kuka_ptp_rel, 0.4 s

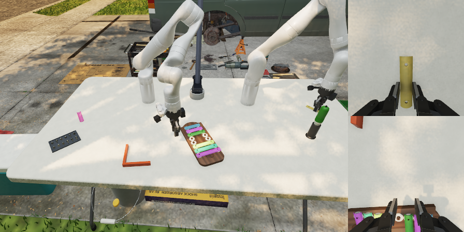R joints 66 47 61 107 -52 59 -50, 444 -113 84, -1 4 -100, -94 -35 0, 34. L joints -90 40 -15 114 21 28 20, 137 726 25, 0 0 -100, -63 77 0, 24. Camera 1209 -29 790, -78 -9 -62, -9 100 -3

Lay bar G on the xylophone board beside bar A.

R: PTP_REL {A1 7.69, A2 9.14, A3 11.84, A4 -4.05, A5 -9.15, A6 10.66, A7 -18.95}
R: GRIP(24.9)
L: PTP_REL {A1 0.14, A2 -0.22, A3 0.01, A4 0.33, A5 -0.01, A6 -0.13, A7 -0.17}
L: GRIP(23.8)
